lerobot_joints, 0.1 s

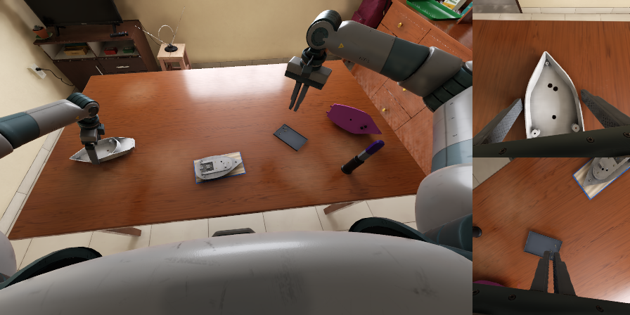R joints 79 48 -77 103 -96 96 -86, 607 -281 219, 0 0 -100, 65 76 0, 9. L joints 69 55 -92 75 -118 83 -50, 606 597 33, -10 42 -90, 97 23 0, 128. Torso joints 744. Base. Camera 123 -6 692, 50 -5 -86, -9 -100 0
{"right_j1.pos": 79.1, "right_j2.pos": 47.5, "right_j3.pos": -77.1, "right_j4.pos": 102.7, "right_j5.pos": -96.4, "right_j6.pos": 96.1, "right_j7.pos": -85.7, "right_grip.pos": 7, "left_j1.pos": 69.0, "left_j2.pos": 54.9, "left_j3.pos": -92.4, "left_j4.pos": 74.6, "left_j5.pos": -118.0, "left_j6.pos": 83.4, "left_j7.pos": -50.3, "left_grip.pos": 100, "t1.pos": 743.6, "forward.pos": 0.0, "left.pos": 0.0, "turn_left.pos": 0.0}

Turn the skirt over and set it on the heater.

{"right_j1.pos": 79.1, "right_j2.pos": 47.5, "right_j3.pos": -77.1, "right_j4.pos": 102.7, "right_j5.pos": -96.4, "right_j6.pos": 96.1, "right_j7.pos": -85.7, "right_grip.pos": 8, "left_j1.pos": 68.7, "left_j2.pos": 54.9, "left_j3.pos": -92.4, "left_j4.pos": 74.2, "left_j5.pos": -118.1, "left_j6.pos": 82.9, "left_j7.pos": -50.5, "left_grip.pos": 100, "t1.pos": 743.6, "forward.pos": 0.0, "left.pos": 0.0, "turn_left.pos": 0.0}
